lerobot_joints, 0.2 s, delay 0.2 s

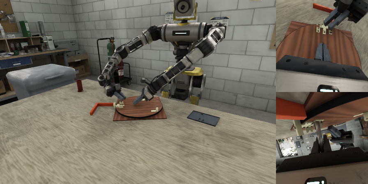R joints 53 46 -82 51 -19 64 -113, 518 -227 71, 21 91 -37, -97 23 2, 11. L joints 80 -3 -131 69 -11 -8 -68, 493 -155 44, 35 -70 -62, -90 -44 -1, 2. Torso joints 434. Base. Camera 1280 329 481, -80 -47 -37, -49 87 -4
{"right_j1.pos": 52.9, "right_j2.pos": 45.7, "right_j3.pos": -81.8, "right_j4.pos": 51.2, "right_j5.pos": -19.1, "right_j6.pos": 63.7, "right_j7.pos": -113.0, "right_grip.pos": 10, "left_j1.pos": 80.1, "left_j2.pos": -2.7, "left_j3.pos": -131.2, "left_j4.pos": 69.2, "left_j5.pos": -10.9, "left_j6.pos": -8.2, "left_j7.pos": -67.8, "left_grip.pos": 1, "t1.pos": 434.3, "forward.pos": 0.0, "left.pos": 0.0, "turn_left.pos": 0.0}

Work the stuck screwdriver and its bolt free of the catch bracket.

{"right_j1.pos": 53.1, "right_j2.pos": 45.3, "right_j3.pos": -82.0, "right_j4.pos": 49.9, "right_j5.pos": -19.4, "right_j6.pos": 64.3, "right_j7.pos": -113.0, "right_grip.pos": 5, "left_j1.pos": 80.1, "left_j2.pos": -2.8, "left_j3.pos": -131.3, "left_j4.pos": 69.0, "left_j5.pos": -10.8, "left_j6.pos": -8.0, "left_j7.pos": -67.8, "left_grip.pos": 0, "t1.pos": 434.2, "forward.pos": 0.0, "left.pos": -0.1, "turn_left.pos": 0.0}
